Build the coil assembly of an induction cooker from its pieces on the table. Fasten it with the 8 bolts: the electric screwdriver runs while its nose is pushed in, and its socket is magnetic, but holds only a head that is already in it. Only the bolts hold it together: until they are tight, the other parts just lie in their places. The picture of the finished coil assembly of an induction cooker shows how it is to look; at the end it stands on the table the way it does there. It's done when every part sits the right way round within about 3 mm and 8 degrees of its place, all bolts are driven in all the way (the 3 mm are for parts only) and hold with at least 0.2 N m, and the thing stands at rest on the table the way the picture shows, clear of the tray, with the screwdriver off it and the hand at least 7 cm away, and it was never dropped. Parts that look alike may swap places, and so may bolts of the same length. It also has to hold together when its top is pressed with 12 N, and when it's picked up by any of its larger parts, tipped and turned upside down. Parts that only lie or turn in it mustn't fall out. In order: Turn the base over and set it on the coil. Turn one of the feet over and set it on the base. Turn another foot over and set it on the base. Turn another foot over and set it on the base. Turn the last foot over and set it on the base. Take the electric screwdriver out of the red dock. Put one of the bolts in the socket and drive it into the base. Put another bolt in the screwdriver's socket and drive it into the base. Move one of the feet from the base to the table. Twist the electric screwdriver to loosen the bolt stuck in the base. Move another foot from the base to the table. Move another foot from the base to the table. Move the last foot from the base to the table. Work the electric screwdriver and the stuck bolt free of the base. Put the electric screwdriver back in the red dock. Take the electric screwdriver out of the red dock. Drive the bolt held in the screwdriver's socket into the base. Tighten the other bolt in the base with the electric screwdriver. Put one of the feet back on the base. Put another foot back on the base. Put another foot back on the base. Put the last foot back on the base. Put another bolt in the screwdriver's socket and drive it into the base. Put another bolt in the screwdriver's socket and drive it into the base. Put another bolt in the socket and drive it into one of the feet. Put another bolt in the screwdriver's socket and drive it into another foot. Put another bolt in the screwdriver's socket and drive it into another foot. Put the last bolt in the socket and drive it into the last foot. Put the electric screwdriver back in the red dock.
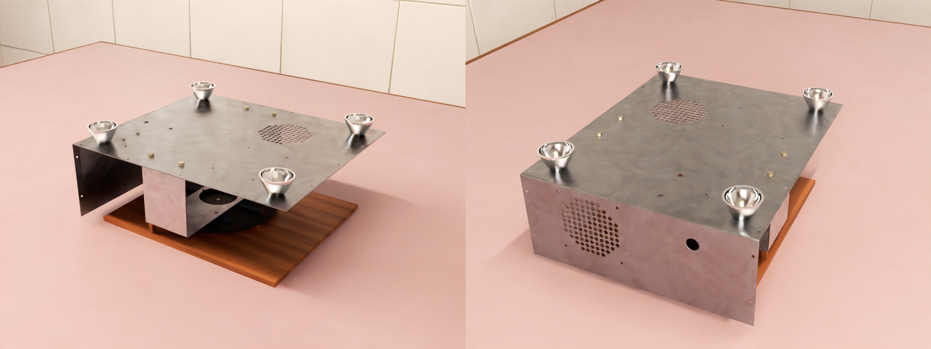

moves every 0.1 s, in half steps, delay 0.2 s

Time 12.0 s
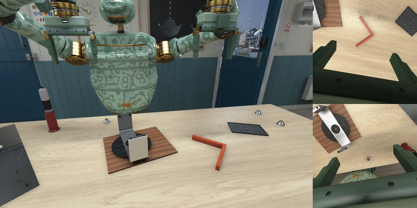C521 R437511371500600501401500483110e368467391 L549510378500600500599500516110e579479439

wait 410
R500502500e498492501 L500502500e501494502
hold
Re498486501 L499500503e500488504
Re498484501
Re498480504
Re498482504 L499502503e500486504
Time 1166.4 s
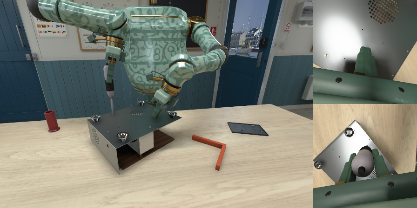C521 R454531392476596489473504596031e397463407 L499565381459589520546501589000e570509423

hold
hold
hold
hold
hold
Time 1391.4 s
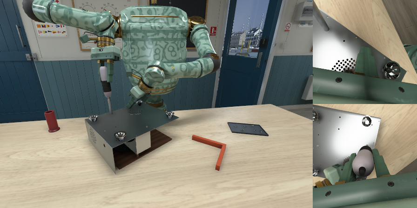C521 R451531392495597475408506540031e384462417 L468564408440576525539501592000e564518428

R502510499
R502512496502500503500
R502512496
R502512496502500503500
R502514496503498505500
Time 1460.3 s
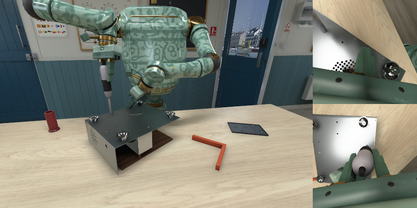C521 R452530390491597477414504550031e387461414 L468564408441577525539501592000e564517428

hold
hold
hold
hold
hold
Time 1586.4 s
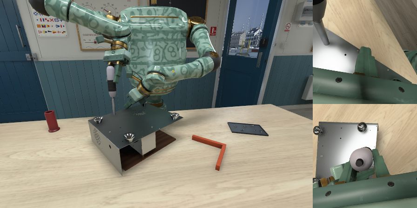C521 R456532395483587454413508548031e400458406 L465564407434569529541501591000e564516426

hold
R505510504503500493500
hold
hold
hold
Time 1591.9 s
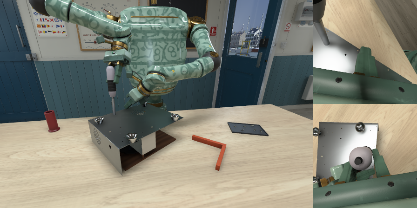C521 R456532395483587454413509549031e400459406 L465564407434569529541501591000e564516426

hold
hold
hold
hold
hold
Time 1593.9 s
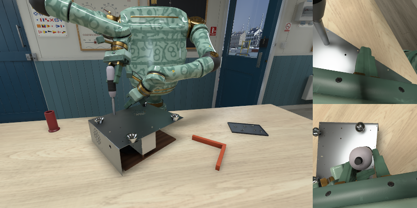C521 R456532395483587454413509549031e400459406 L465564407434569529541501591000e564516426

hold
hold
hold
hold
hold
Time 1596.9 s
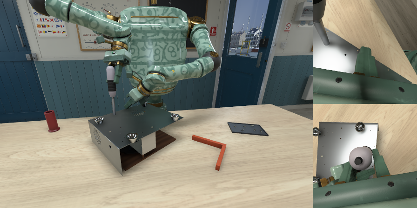C521 R456532395483587454413509549031e400459406 L465564407434569529541501591000e564516426

hold
hold
hold
hold
hold
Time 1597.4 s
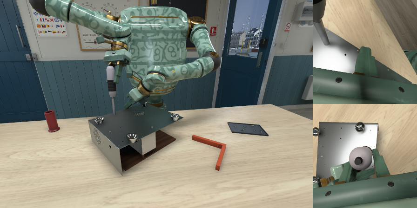C521 R456532395483587454413509549031e400459406 L465564407434569529541501591000e564516426

hold
hold
hold
hold
hold
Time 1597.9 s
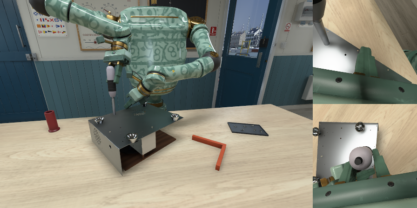C521 R456532395483587454413509549031e400459406 L465564407434569529541501591000e564516426

hold
hold
hold
hold
hold
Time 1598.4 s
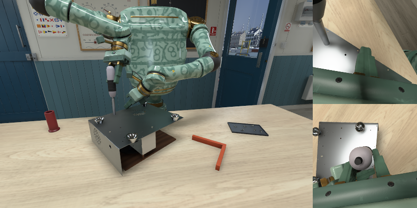C521 R456532395483587454413509549031e400459406 L465564407434569530541501591000e564516426

hold
hold
hold
hold
hold
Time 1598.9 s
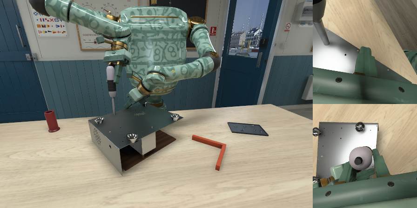C521 R456532395483587454413509549031e400459406 L465564407434569529541501591000e564516426

hold
hold
hold
hold
hold
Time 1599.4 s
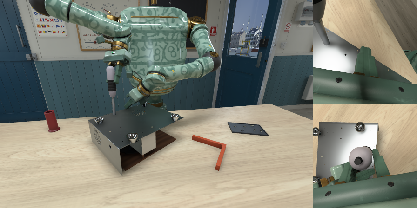C521 R456532395483587454413509549031e400459406 L465564407434569530541501591000e564516426

hold
hold
hold
hold
R502506503505498492500
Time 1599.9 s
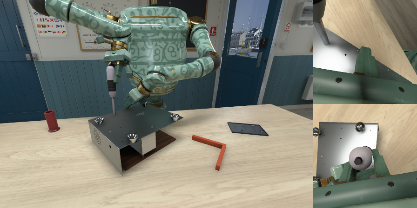C521 R456532395483587454413509549031e400459406 L465564407434569529541501591000e564516426

R504506502508498490500
R505506504511498491500
R506506506512498488500
R506506506512498488500
R506506506512496488500
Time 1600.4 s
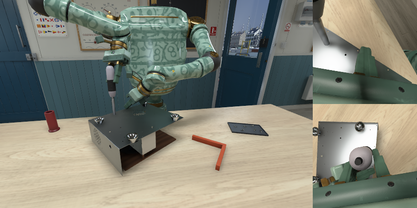C521 R456532395484589457413508549031e398459407 L465564407434569530541501591000e564516426

R506506506513496487500
R505506504513498487500
R505506504512498486500
R506508506512498486500
R506508506512498488500
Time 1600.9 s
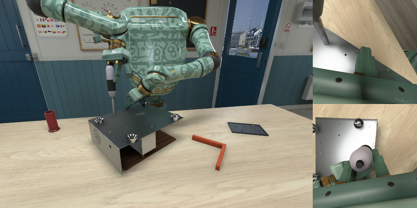C521 R456532395488592463413508549031e394460409 L465564407434569530541501591000e564516426

R506506506513496487500
R506504506513496487500
R506504506512498488500
R505506504512498488500
R505506504513498487500
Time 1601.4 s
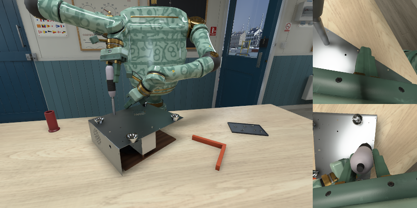C521 R456532395491595469413508549031e391461411 L465564407434569529541501591000e564516426

hold
hold
hold
hold
R509504499498500485500
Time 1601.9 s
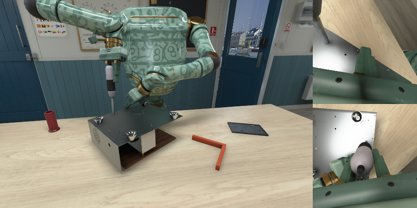C521 R456532396491596475413504548031e391461411 L465564407434569530542501591000e563516426

hold
hold
hold
hold
hold
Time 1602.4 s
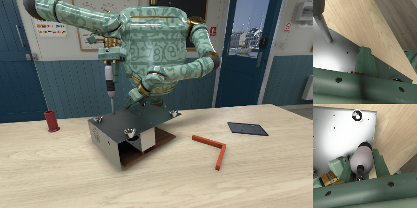C521 R456532395493597477413505549031e390461412 L465564407434569530542501591000e563516426

hold
hold
hold
hold
hold
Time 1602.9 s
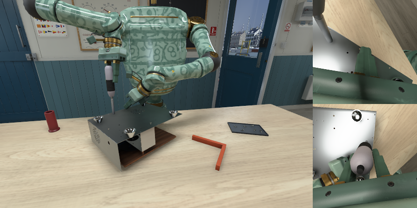C521 R456532395492597477413505549031e390461412 L465564407434569530542501591000e563516426

hold
hold
hold
hold
hold
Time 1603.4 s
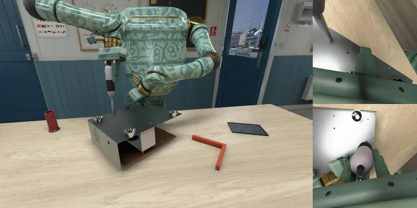C521 R456532395492597477413505549031e390461412 L465564407434569530542501591000e563516426

hold
hold
hold
hold
hold
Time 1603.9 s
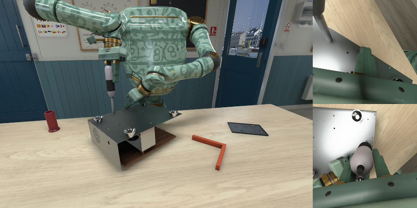C521 R456532395492597477413505549031e390461412 L465564407434569530542501591000e563516426

hold
hold
hold
hold
hold
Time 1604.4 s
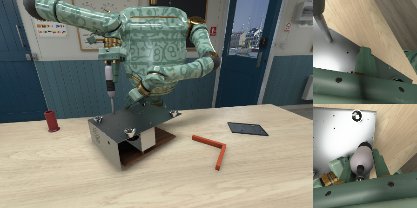C521 R456532395493597477413505549031e390461412 L465564407434569530542501591000e563516426

hold
hold
hold
hold
hold
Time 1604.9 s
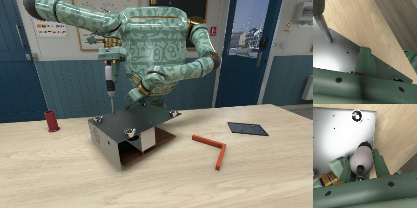C521 R456532395493597477413505549031e390461412 L465564407434569530542501591000e563516426

hold
hold
hold
hold
hold
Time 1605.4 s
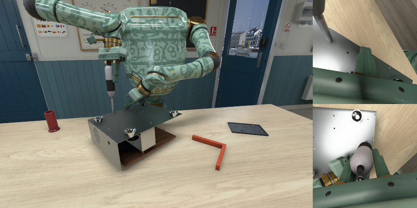C521 R456532395493597477413505549031e390461412 L465564407434569530542501591000e563516426

hold
hold
hold
hold
hold
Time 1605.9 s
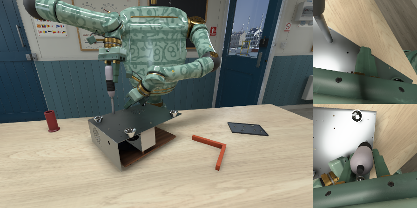C521 R456532395493597477413505549031e390461412 L465564407434569530542501591000e563516426

hold
hold
hold
hold
hold
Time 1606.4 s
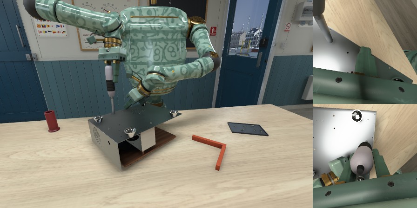C521 R456532395493597477413505549031e390461412 L465564407434569530542501591000e563516426

hold
hold
hold
hold
hold
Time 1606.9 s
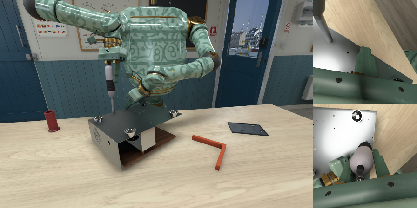C521 R456532395493597477413505549031e390461412 L465564407434569530542501591000e563516426

hold
hold
hold
hold
hold
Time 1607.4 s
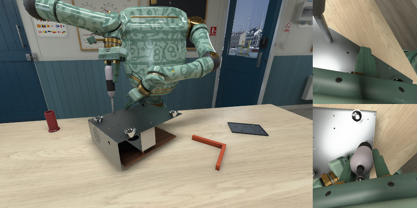C521 R456532395493597477413505549031e390461412 L465564407434569530542501591000e563516426

hold
hold
hold
hold
hold
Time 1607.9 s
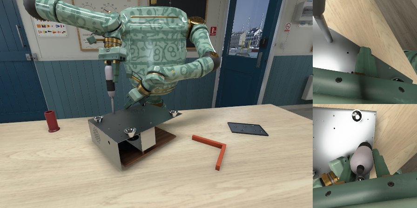C521 R456532395493597477413505549031e390461412 L465564407434569530542501591000e563516426

hold
hold
hold
hold
hold
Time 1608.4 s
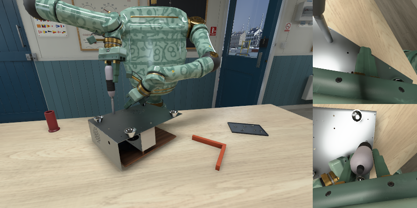C521 R456532395493597477413505549031e390461412 L465564407434569530542501591000e563516426

hold
hold
hold
hold
hold
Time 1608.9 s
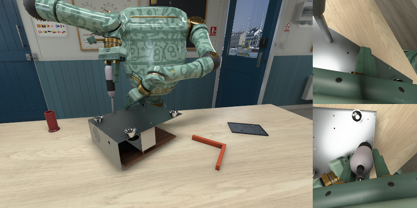C521 R456532395493597477413505549031e390461412 L465564407434569530542501591000e563516426

hold
hold
hold
hold
hold
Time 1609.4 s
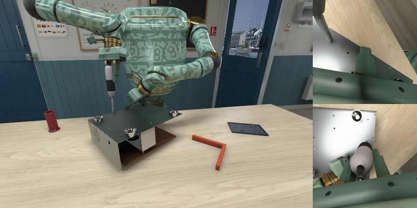C521 R456532395493597477413505549031e390461412 L465564407434569530542501591000e563516426

hold
hold
hold
hold
hold
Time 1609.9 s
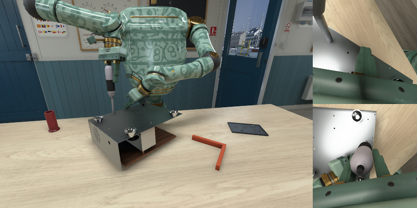C521 R456532395493597477413505549031e390461412 L465564407434569530542501591000e563516426

hold
hold
hold
hold
hold
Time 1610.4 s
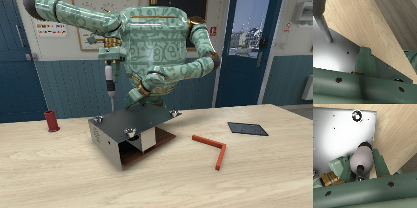C521 R456532395493597477413505549031e390461412 L465564407434569530542501591000e563516426

hold
hold
hold
hold
hold
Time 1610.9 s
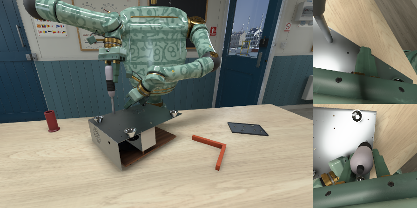C521 R456532395493597477413505549031e390461412 L465564407434569530542501591000e563516426

hold
hold
hold
hold
hold
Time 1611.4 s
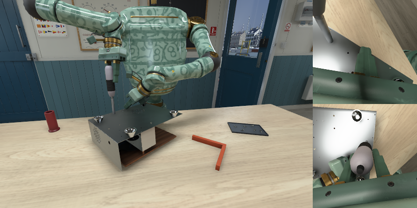C521 R456532395493597477413505549031e390461412 L465564407434569530542501591000e563516426

hold
hold
hold
hold
hold
